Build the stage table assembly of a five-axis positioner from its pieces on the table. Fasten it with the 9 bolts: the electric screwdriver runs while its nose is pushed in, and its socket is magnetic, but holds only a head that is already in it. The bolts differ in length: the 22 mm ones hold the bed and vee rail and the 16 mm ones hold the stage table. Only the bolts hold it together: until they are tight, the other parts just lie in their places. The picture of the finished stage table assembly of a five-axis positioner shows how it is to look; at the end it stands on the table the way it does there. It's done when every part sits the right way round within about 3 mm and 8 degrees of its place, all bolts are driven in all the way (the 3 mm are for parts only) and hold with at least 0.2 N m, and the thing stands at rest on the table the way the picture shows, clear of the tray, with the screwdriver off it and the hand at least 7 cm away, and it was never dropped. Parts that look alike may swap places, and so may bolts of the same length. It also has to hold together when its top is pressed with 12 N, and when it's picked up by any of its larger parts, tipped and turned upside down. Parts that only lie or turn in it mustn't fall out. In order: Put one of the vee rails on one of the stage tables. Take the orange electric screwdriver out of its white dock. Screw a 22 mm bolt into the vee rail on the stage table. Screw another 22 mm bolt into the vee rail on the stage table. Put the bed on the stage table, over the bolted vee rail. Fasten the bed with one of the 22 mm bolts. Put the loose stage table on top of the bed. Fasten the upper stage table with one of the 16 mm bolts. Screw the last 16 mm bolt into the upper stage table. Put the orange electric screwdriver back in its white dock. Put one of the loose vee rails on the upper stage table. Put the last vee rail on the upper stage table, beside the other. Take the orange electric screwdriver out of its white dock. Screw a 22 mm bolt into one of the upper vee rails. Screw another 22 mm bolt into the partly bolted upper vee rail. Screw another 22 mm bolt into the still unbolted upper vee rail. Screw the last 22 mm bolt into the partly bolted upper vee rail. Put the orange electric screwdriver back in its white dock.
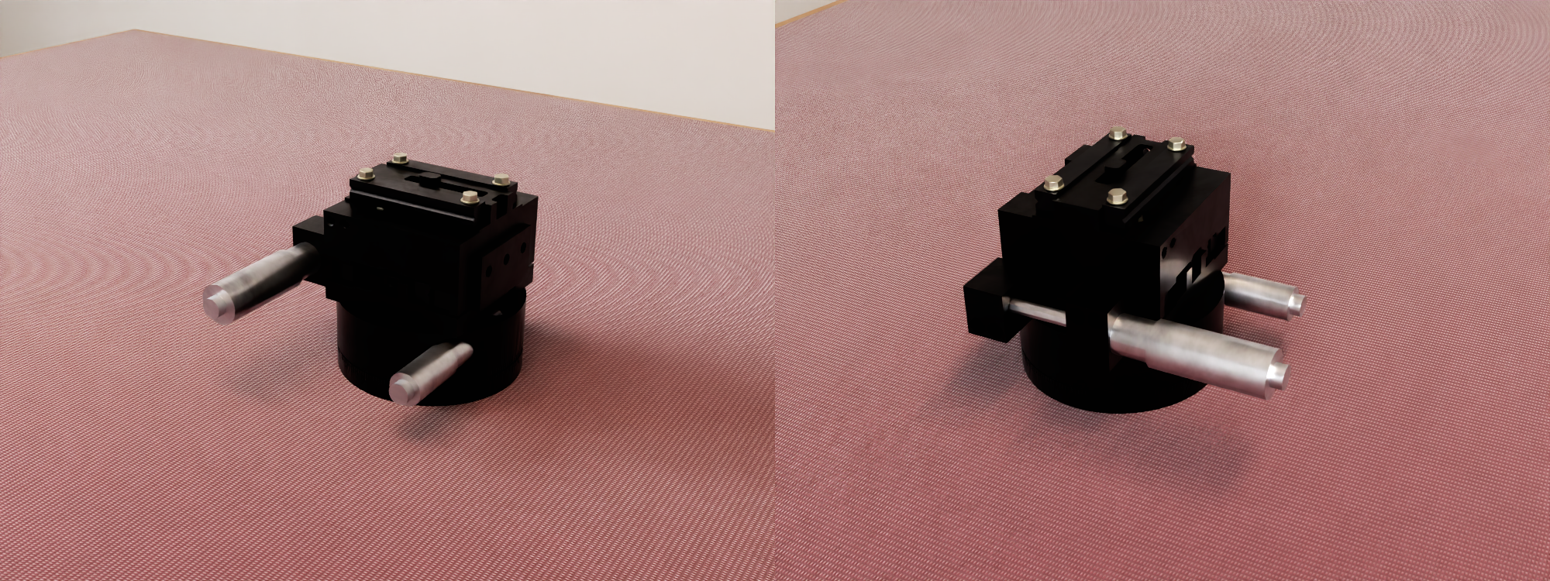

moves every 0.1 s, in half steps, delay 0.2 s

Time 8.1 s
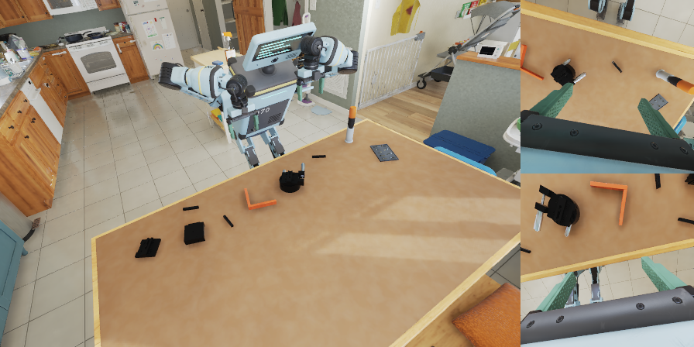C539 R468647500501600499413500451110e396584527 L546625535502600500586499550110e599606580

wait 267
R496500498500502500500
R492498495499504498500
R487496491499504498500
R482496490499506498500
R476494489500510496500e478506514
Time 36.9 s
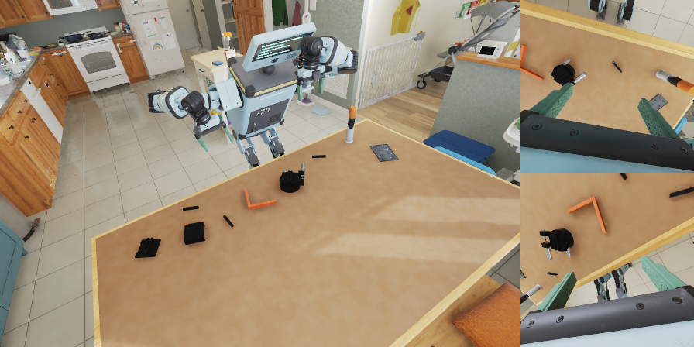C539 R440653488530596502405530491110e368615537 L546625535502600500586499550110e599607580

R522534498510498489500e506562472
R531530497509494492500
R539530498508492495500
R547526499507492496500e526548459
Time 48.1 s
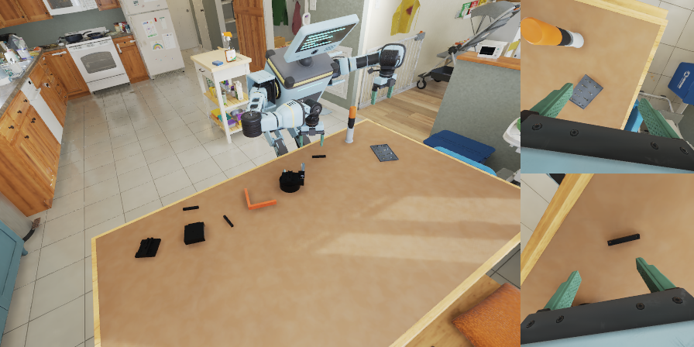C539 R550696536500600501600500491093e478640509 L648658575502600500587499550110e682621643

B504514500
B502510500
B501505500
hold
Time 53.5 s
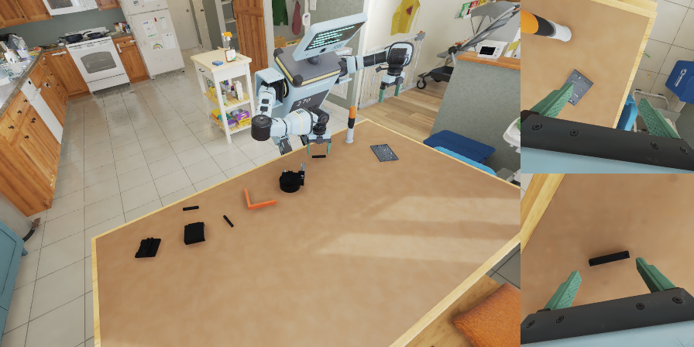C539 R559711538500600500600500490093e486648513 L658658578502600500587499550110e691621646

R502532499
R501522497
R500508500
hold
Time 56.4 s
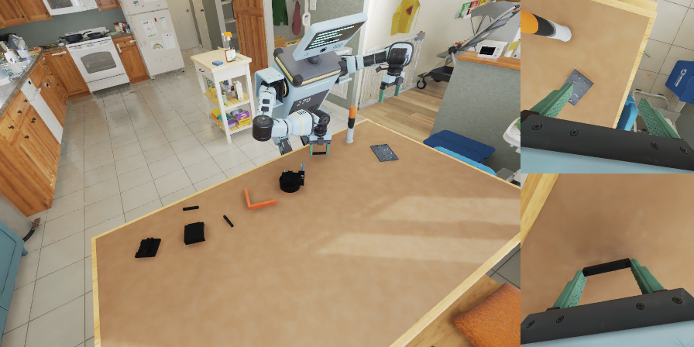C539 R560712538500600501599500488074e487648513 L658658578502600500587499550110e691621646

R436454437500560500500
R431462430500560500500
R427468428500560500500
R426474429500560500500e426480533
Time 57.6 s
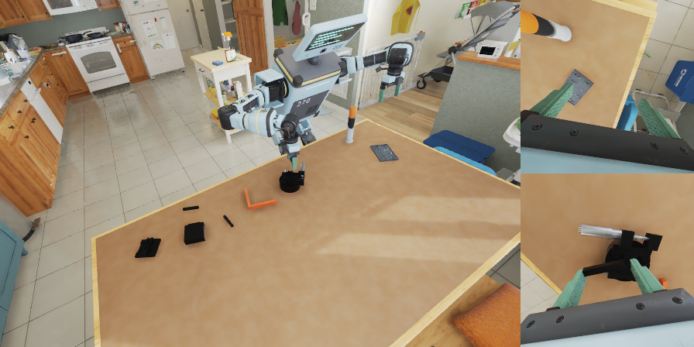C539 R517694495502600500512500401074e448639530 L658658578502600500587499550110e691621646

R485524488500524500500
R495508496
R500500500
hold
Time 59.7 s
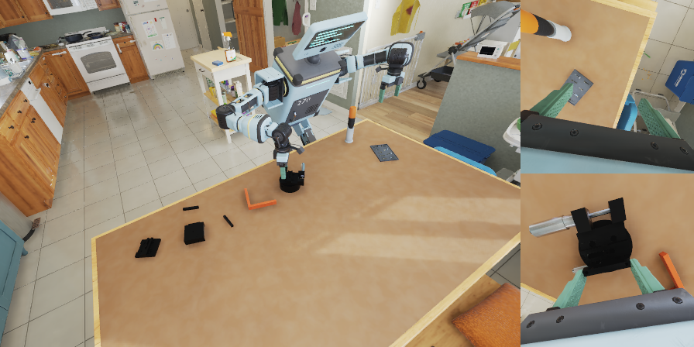C539 R509699488501600499480499402074e445639532 L658658578502600500587499550110e691620646

R502522496
R502514499
R503510501
R503508501
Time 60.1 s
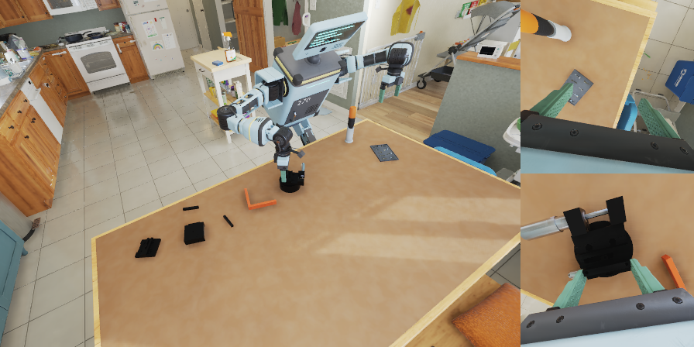C539 R509703487500600500480500402074e447640531 L658658578502600500587499550110e691620646

R502508499
R501508497
hold
hold
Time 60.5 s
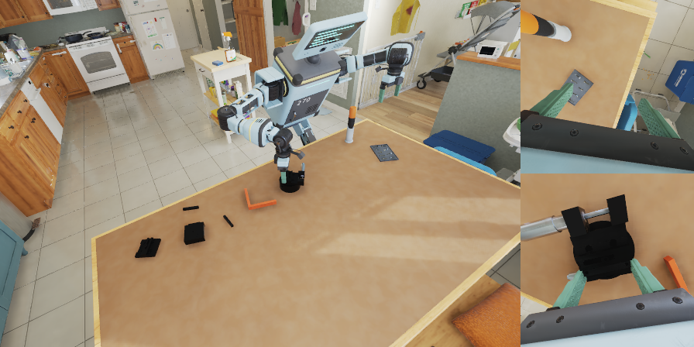C539 R509705487501600500481500402074e447641531 L658658578502600500587499550110e691620646

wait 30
L502500499
R501504497 L516500506
R501502497500500500514 L534502519
R501500497 L553502530
L564498537
L558498534
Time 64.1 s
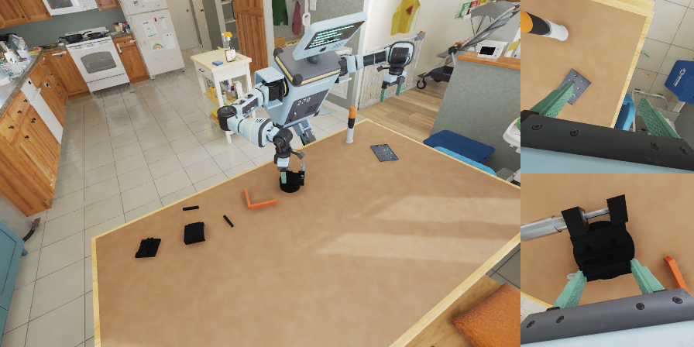C539 R509705487501600500481500402075e447641531 L661658580502600500587499550110e692621649

L543500527
L524502515
hold
hold
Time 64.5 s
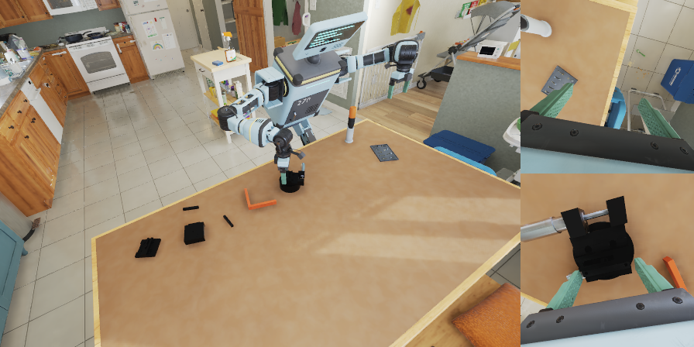C539 R510705487501600500481500402088e447641531 L674658588501600499587499550110e693624660

R500498500500502500504 L500500500
R501482502
R506460506500502500500
R527452523500514500500
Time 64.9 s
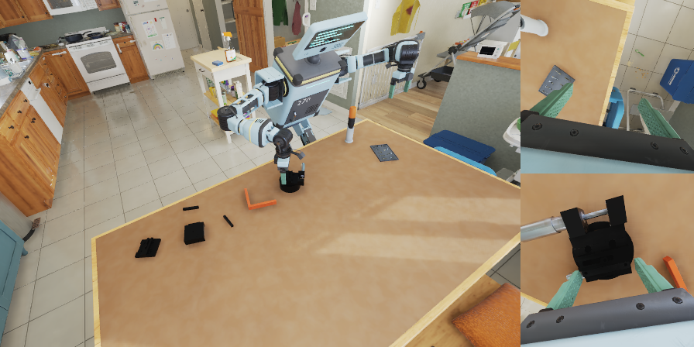C539 R509704487501600500480500402092e447641531 L675658588502600500587499550110e693625660

R554456546500530500500
R570460560500536500500e525488479
R573462565500536500500
R573462565500536500500
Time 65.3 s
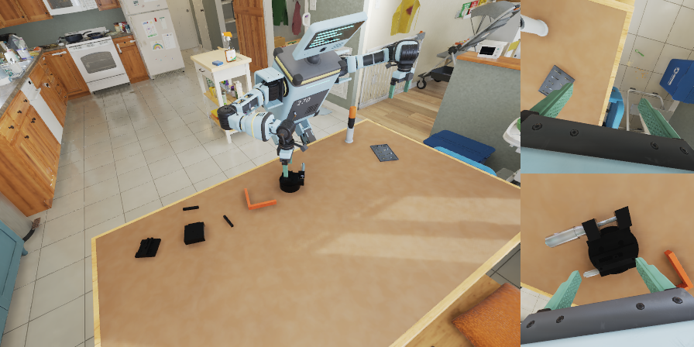C539 R516695492501600499469500405092e448639529 L675658588502600500587499550110e693625661

R574464564500536500500
R574466564503536501500e555486467
R576464566502536499500
R574466564500536500500
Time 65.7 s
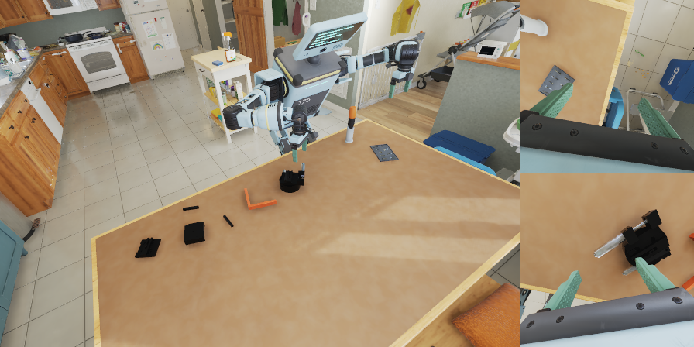C539 R532687506501600499444499417092e457637523 L675658588502600500587499550110e693625660

R574466559500536500496
R574466559502536499500e580476472
R575468561502536499486 Le500500500
R573468562500536500500e587474484
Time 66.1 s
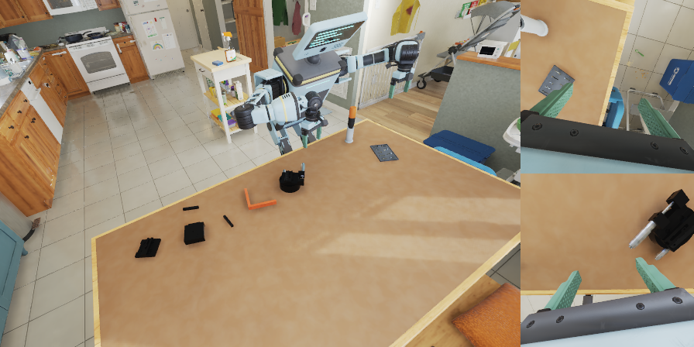C539 R549679520500600499423499436089e472633516 L675658588502600500587499550110e693625660

R575466561499536498500 Le499490503
R571476562502536499500e589478495
R570470564502538499500 Le499506498
R574466567500538500500e594460509
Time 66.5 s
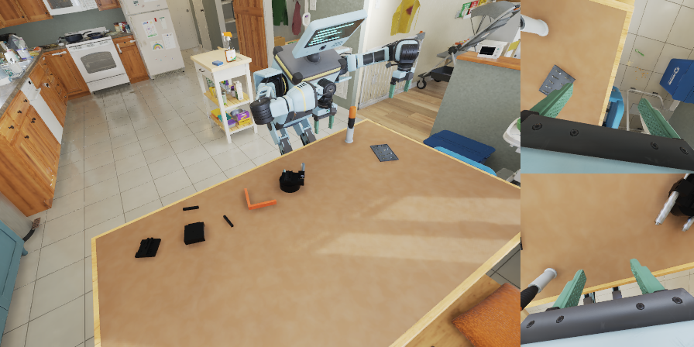C539 R565672534500600499409500459075e492627512 L675658588502600500587499550110e693624661

R576472566500538500500 Le499506498
R579468563501538497500e593458526
R577476567502540499500
R576470566499542498500
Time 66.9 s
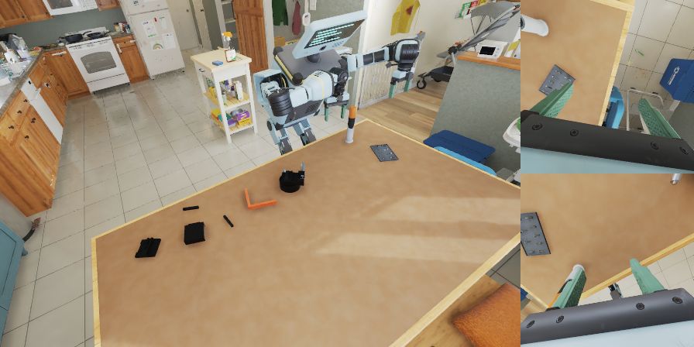C539 R582664548500600499401500487075e514620514 L675658588502600499587499550110e692624661

R574478567500542500500
R572486563502544499500
R570494560501546497500
R554506546499542498500
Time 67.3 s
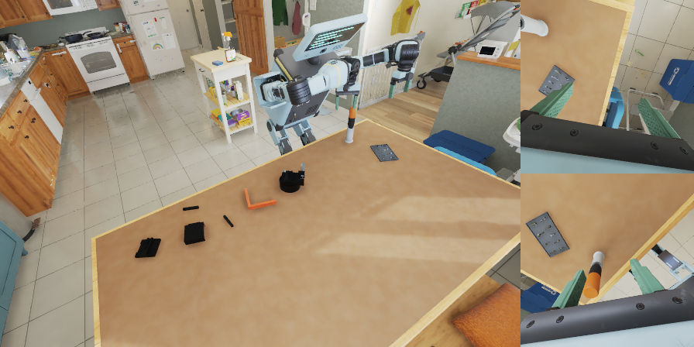C539 R599659563500600499402500519075e534612522 L675658588502600500587499550110e693625660

R533516529500534500500
R515512512502520499500
hold
hold
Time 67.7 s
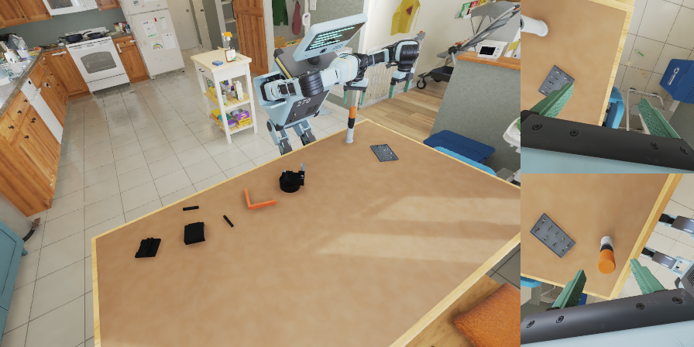C539 R611660574500600499413500549075e547610531 L675658588502600500587499550110e693625660

hold
hold
hold
hold
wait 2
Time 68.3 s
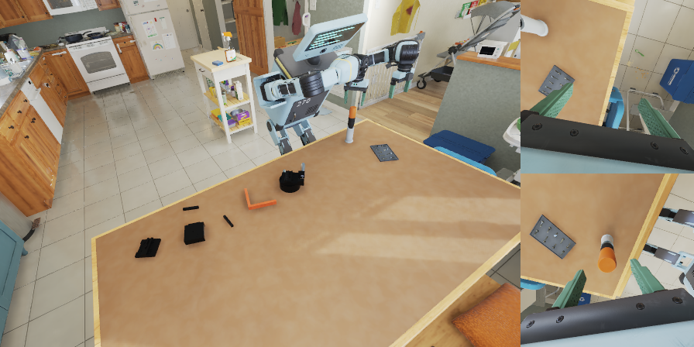C539 R611660574500600500414500551075e547610531 L675658588502600500587499550110e693625660

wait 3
R500502500500500500489
R502518499
R502536499498500501495
R500552500e505518497
R498558501
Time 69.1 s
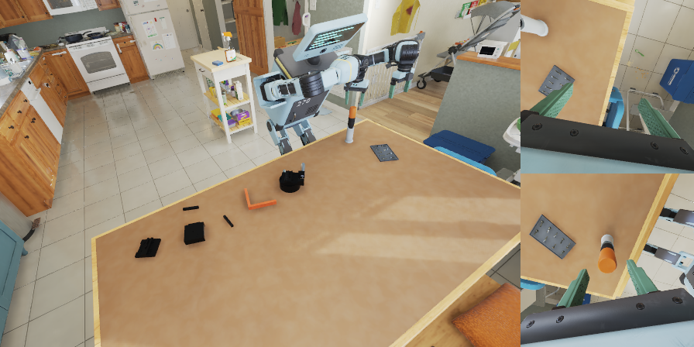C539 R611662574500600500414500551064e547611530 L675658588502600500587499550110e693625660

R498562501
R499560503
R501550502
R500540500
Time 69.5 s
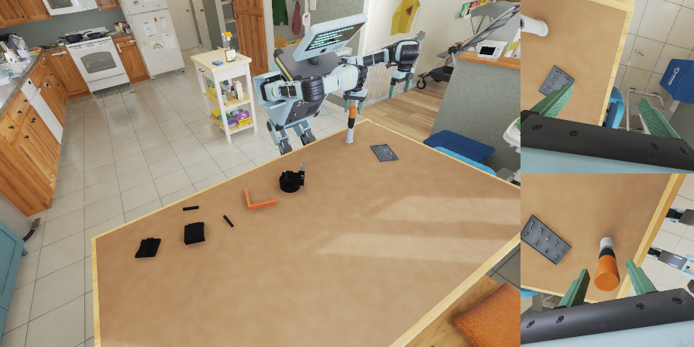C539 R611675574500600499414500551062e548616529 L675658588502600500587499550110e693625660

R499524498
hold
R500500500
R500500500500500500460
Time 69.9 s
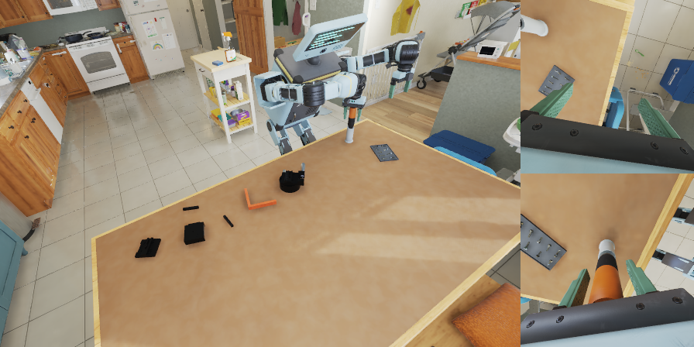C539 R611683574500600499414500551062e549621528 L675658588502600500587499550110e693625660

R500500500500500500460
R500500500500500500460
R500500500500500500460
R500500500501500502490
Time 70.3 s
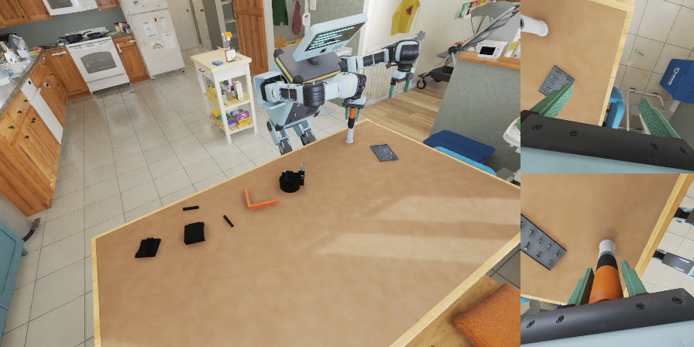C539 R611683574500600499414500551038e549621528 L675658588502600500587499550110e693625660

R500500500500500500490
R500498500500500500490
R500482500
R500462500
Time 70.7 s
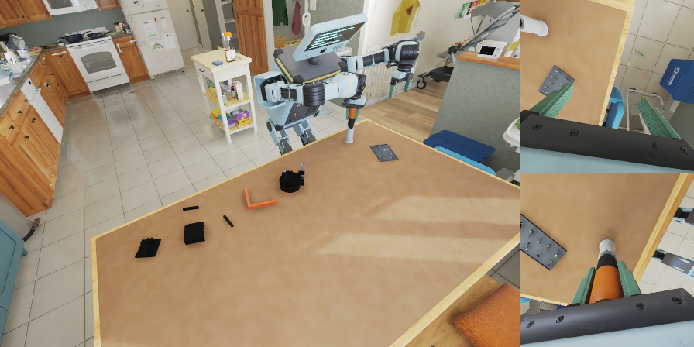C539 R611683574500600499414500551036e549621528 L675658588502600500587499550110e693625660

R498444501e493466504
R498436501
R500424500
R499416498
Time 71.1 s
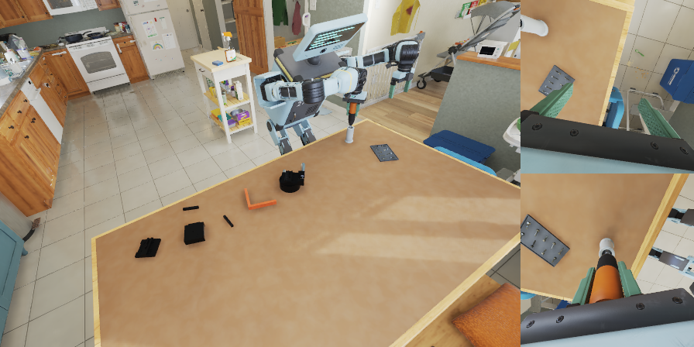C539 R611675574500600499414500551036e548617529 L675658588502600500587499550110e693625660

R500426500
R500446500
R500470500
R500488500
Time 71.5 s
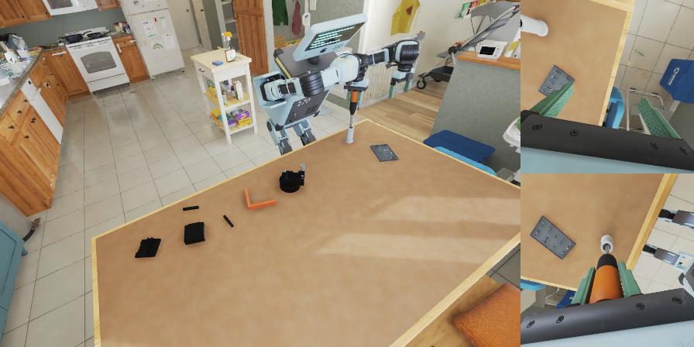C539 R611659574500600500414500551036e547609531 L675658588502600500587499550110e693625660

hold
hold
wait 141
R490494492500494500500
R475486476500484500500
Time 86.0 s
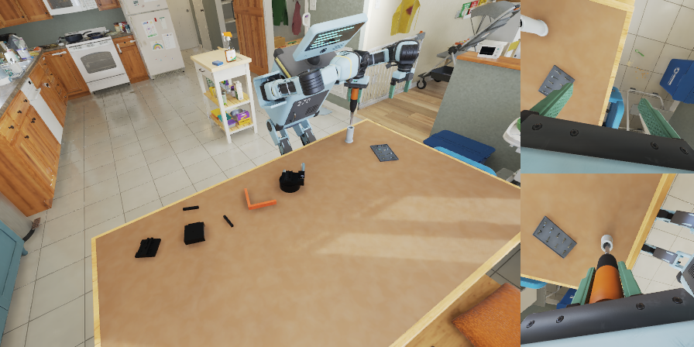C539 R611656574500600499414500551036e547608531 L675658588502600500587499550110e693625660

R456482454500474500500e449498469
R438482437500468500500
R427482428500462500500
R426486426501460502500
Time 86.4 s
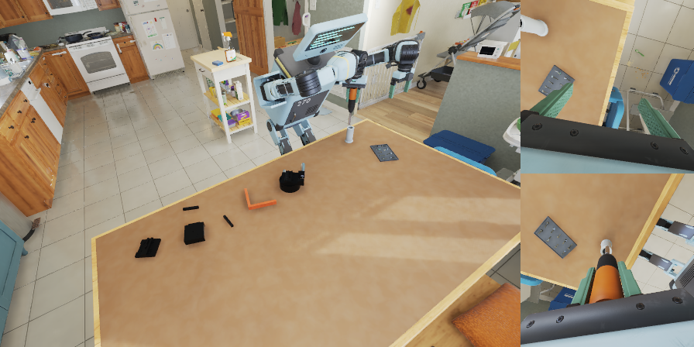C539 R606654569500600499409500541036e541608527 L675658588502600500587499550110e693625660

R425490424501462502500e411516462
R425492424500462500500
R425494424500460500500e402500480
R425498424501460502500
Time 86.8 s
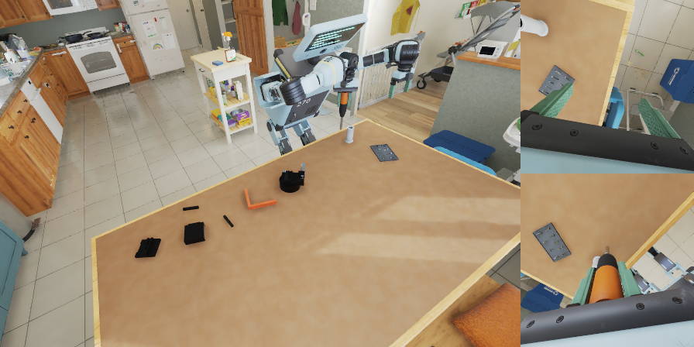C539 R589652552500600500401500513036e522611518 L675658588502600500587499550110e693625660

R427494423500460500500e410514489
R427496423500460500500e408508497
R426498422498460501500e411502505
R427498423498460501500
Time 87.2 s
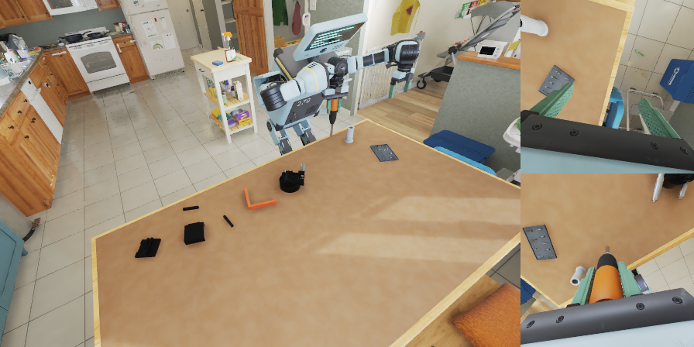C539 R573651536501600500402501482036e501614514 L675658588502600500587499550110e693625661

R425496424500458500500
R422500424500456500500e422512515
R424498423500454500500e428500520
R429494427500454500500
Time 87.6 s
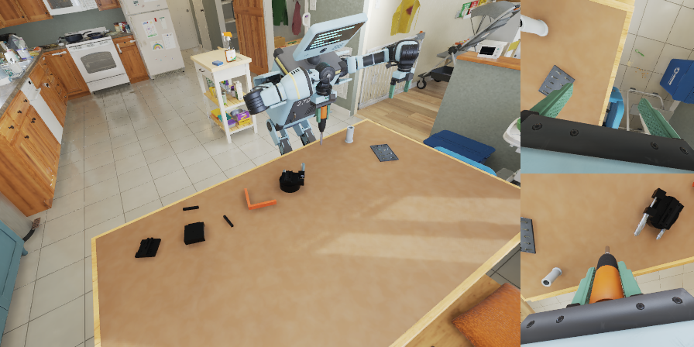C539 R556651518501600500412501453036e482618515 L675658588502600500587499550110e693625660

R443496441500456500500
R460498459498462501500
R479500478498474501500
R493498493
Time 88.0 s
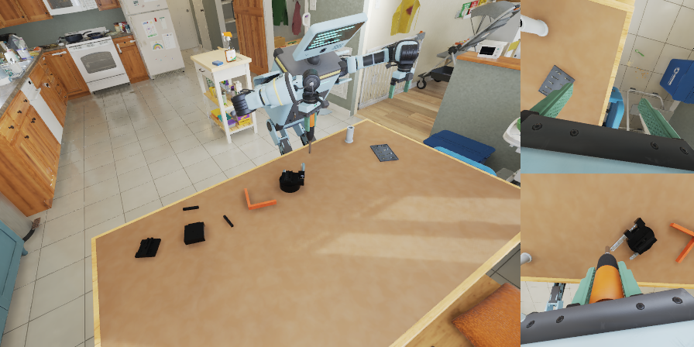C539 R541651503501600500433501426036e469620519 L675658588502600500587499550110e693625660

hold
hold
hold
B500499500
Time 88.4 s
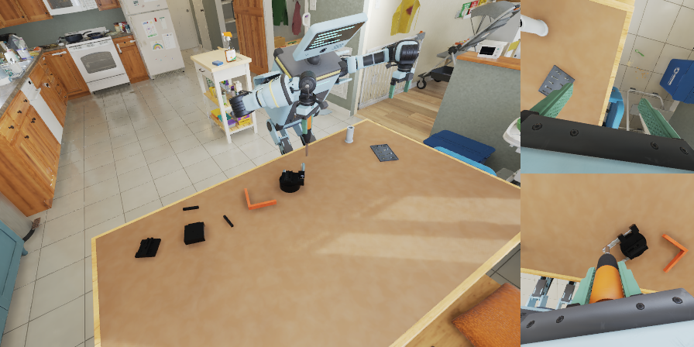C539 R538651500501600499442500419036e467621519 L675658588502600500587499550110e693625660

B500496500
B500490500
B500483500
R496500498 B500476500
B500472500
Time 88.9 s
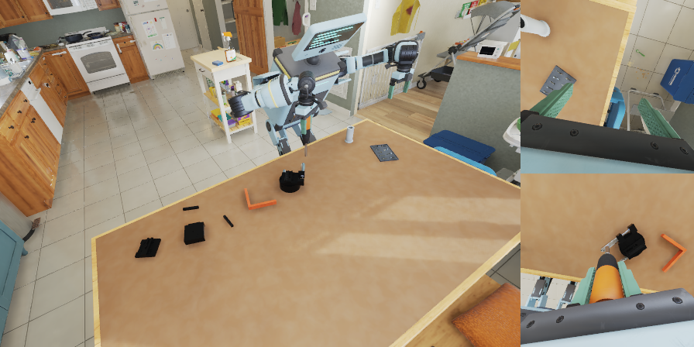C539 R536651499501600499442500419036e466621518 L673658587501600500587499550110e691625659

B500469500
B499467500
B499467500
B500467500
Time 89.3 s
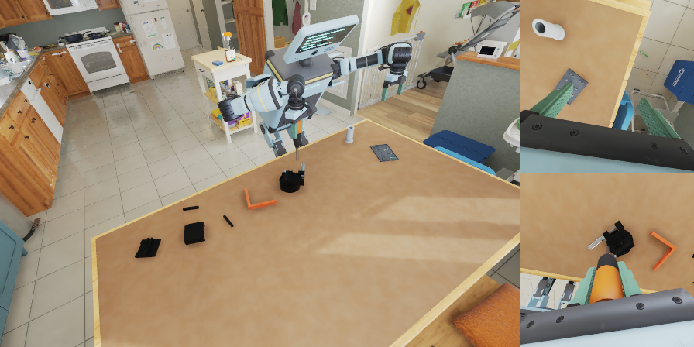C539 R524651492501600499442500419036e455621512 L661658580502600500587499550110e680625654

B500469500
B500472501
B500477501
B500483500
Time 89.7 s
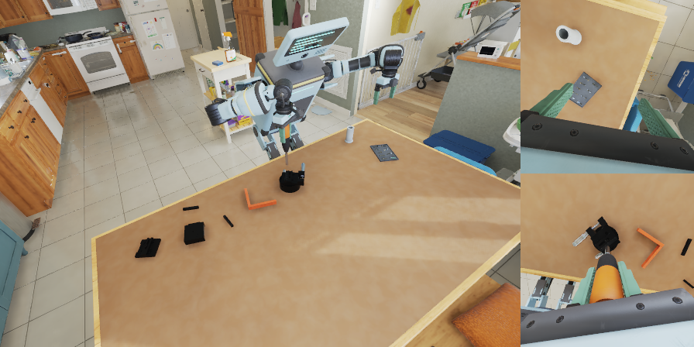C539 R511651485501600500442500419036e442621505 L648658573502600500587499550110e668625647

B500489500
B500495500
hold
hold
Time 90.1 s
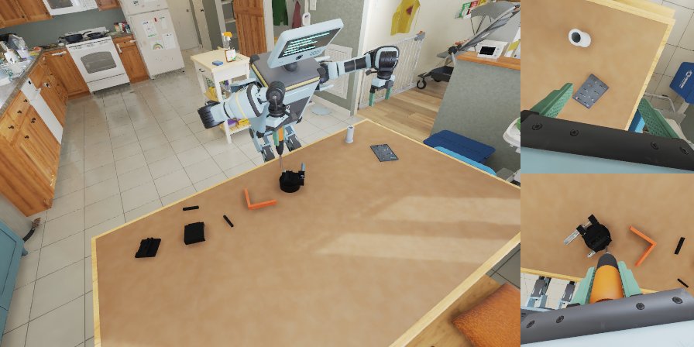C539 R505651482501600500442500419036e435621501 L642658570502600500586499550110e660625643

hold
hold
hold
hold
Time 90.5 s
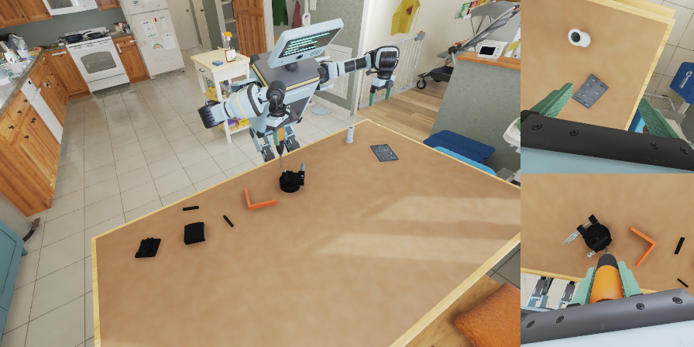C539 R506651482501600499442500419036e435621501 L643658570502600500587499550110e660625643

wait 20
L501502497500498500500
L501512490500486500500
L501526480500472500500
L504548469500460500500
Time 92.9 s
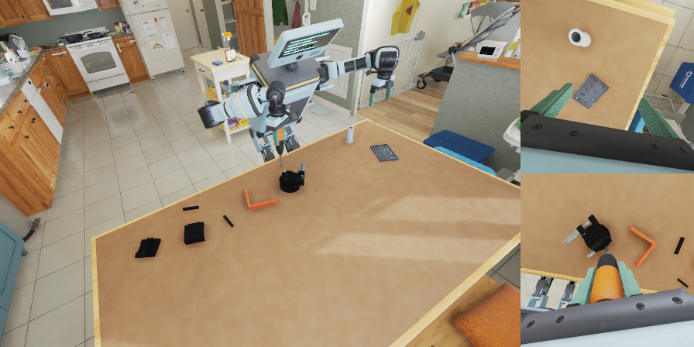C539 R506651482501600499442500419036e435621501 L643658570502600500586499551110e660625642

L504568462500450500480
L505580456500446500500
L505582456500448500460
L503584457497450499460e499520465
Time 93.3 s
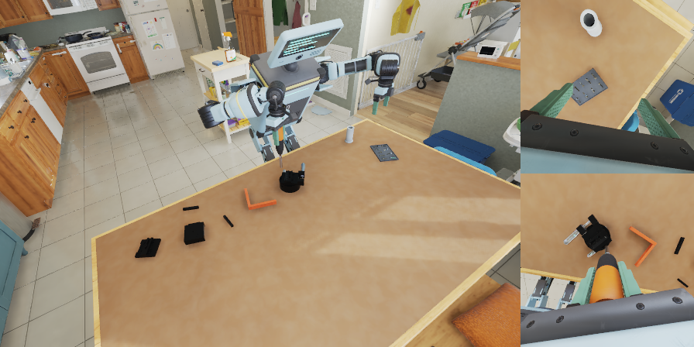C539 R506651482501600499442500419036e435621501 L643668564502600501568499573106e661628638

L502584458497450499460
L502586458500450500460
L500586460500450500468
L501582464497452499500
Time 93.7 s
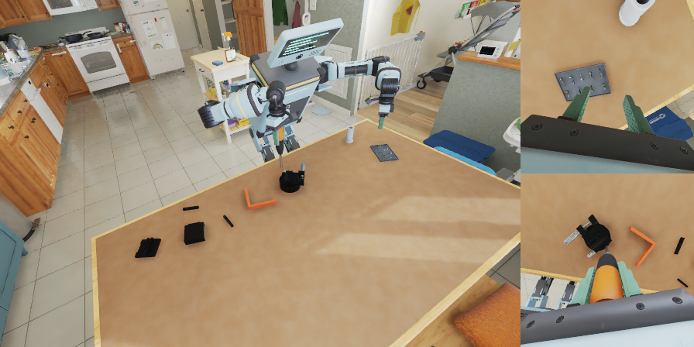C539 R506651482501600499442500419036e435620501 L644687554501600501534499594049e661633629

L499574469497456499500e494524468
L501558480499464498500
L501538487499474498500
L501518494
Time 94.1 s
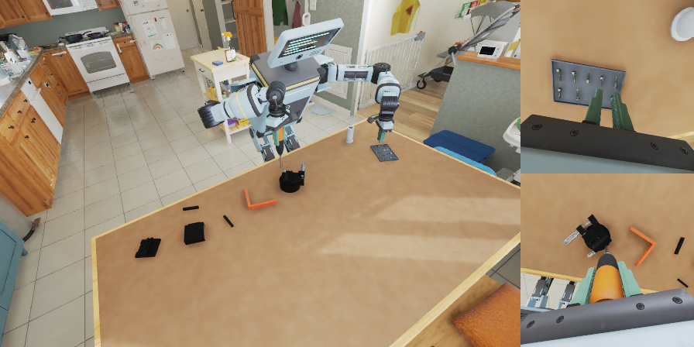C539 R506651482501600499442500419036e435621501 L644706546501600502498498600017e659640621

L500504500498496501500
hold
L500500500500500500500
hold
